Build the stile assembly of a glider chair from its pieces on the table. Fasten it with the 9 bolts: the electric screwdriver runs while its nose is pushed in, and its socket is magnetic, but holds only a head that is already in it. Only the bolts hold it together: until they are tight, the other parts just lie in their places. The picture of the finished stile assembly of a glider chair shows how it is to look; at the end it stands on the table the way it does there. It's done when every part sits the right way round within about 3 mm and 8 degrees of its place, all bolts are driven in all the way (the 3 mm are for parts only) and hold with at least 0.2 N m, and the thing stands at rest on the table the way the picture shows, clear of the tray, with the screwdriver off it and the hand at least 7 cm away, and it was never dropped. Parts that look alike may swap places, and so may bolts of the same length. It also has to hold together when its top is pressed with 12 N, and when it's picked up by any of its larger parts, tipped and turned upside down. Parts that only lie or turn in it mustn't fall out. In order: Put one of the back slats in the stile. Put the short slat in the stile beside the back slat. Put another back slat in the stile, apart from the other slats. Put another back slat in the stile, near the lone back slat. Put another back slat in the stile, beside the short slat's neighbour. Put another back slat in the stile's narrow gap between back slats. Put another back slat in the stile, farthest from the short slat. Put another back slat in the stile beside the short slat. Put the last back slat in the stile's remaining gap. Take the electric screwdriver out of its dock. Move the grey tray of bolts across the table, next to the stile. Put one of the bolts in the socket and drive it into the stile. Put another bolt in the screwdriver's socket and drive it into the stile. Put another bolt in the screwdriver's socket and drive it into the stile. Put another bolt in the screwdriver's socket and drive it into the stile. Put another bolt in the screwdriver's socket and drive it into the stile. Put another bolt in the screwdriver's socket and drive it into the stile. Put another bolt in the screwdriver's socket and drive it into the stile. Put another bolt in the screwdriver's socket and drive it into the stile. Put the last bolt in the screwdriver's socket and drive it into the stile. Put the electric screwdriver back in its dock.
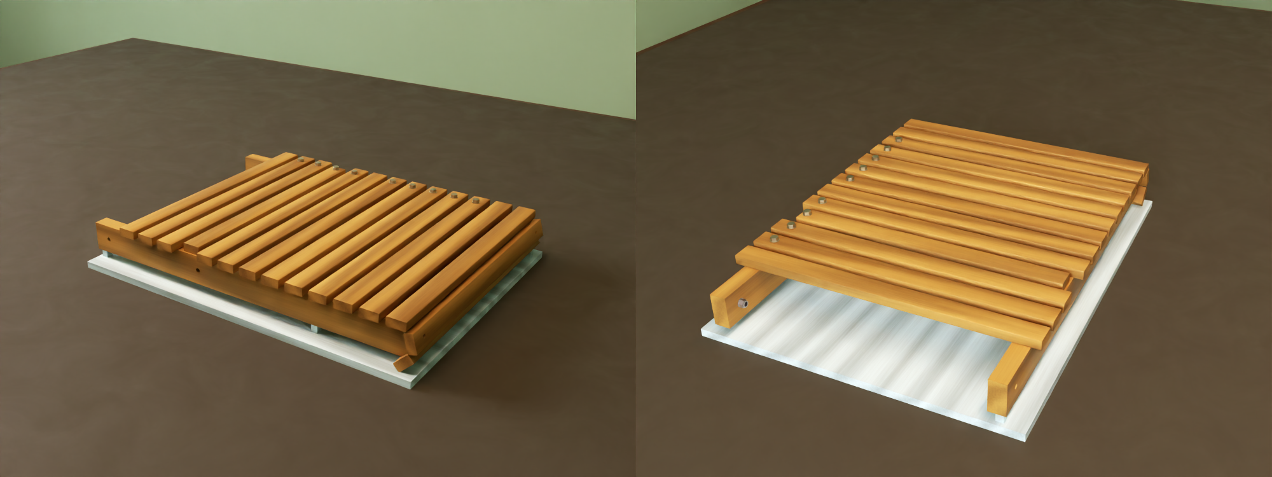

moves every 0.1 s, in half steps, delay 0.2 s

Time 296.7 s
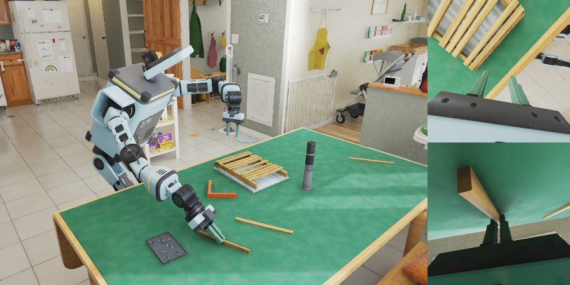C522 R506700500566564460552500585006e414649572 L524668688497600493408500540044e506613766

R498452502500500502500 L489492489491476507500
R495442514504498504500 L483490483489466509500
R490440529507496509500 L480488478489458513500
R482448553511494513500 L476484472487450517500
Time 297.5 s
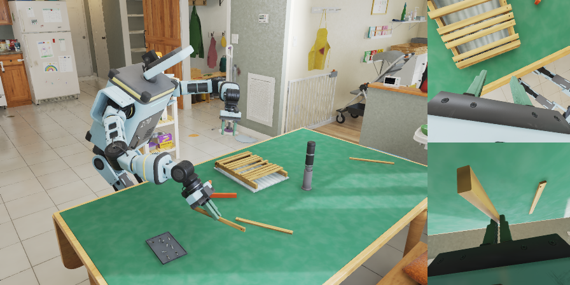C522 R502681514559575469549497587006e401642564 L517663679489596475401486490051e506614768

R469470600524490524500e487474491 L472482472488446527504
R469470600522490524500 L474482470490448529500
R469464600522488524500 L474480470490450531500
R469466600524488526500 L472484472491450535500
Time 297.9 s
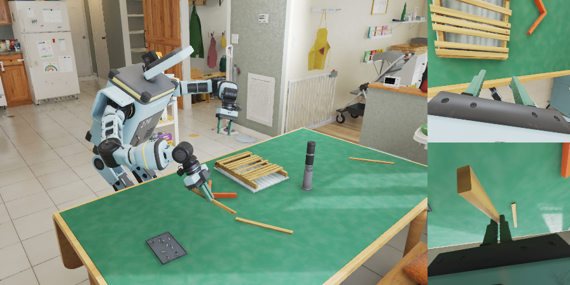C522 R495674535547587486543491590006e395638561 L511659673484591461418466454055e505615770

R469464598524490524500 L472480474491450535504
R469466600524490524500 L472480474491452537500
R467466600524488524500 L472480472493454540500
R467464602524488524500 L472480472493456540500
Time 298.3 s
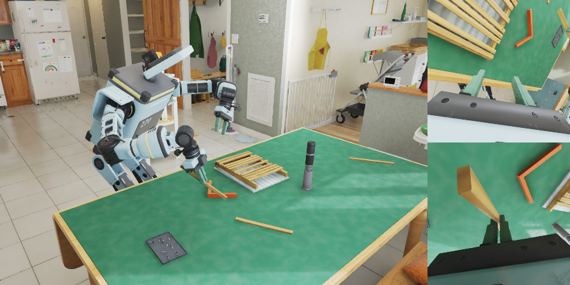C522 R488667556531595504539483591006e396634560 L505655667479583448451445432059e505616771

R466462604524488524500 L472480472495456542504
R468460602524488524500 L472480472495458544500
R471458600524488522500e530488506 L472478470495460546500
R471458600524488522500e524474502 L474478472497462548500
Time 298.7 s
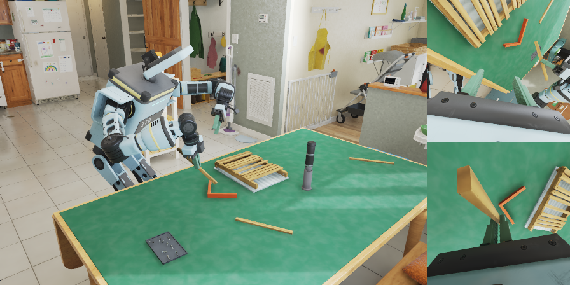C522 R480659577514597522535475590006e399633561 L499651661474573436494433426063e505617772

R469458596524490524500e522468502 L474478472497462548504e500500500
R467458594524490524500e522470504 L474478472496464550500
R469460592525490520500e520472503 L474476472498466550500
R474468576521492518500 L474482474498470550500
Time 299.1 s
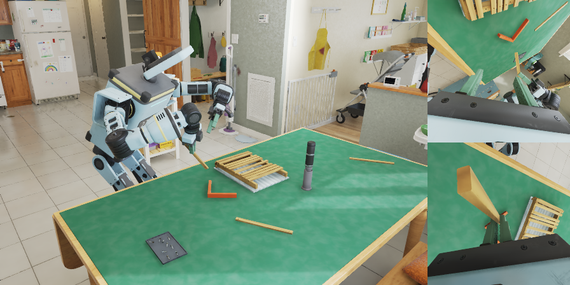C522 R472649600494592540533464587006e406626562 L492645654470559425544439434067e505618772

R484476555515494513500 L476480474499474548500
R494486532510496507500 L480484478499478540500
R499494512 L485488483498482532505
L489492487498488524500
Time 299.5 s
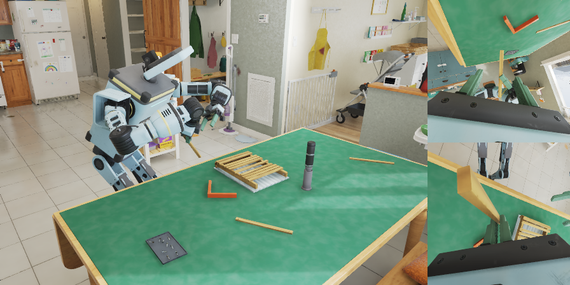C522 R469645612483586549533459585006e409625563 L487641648468547418574459447067e505619770

R500500502 L493496491499492516500
L496496496499496508497
L498498500
hold
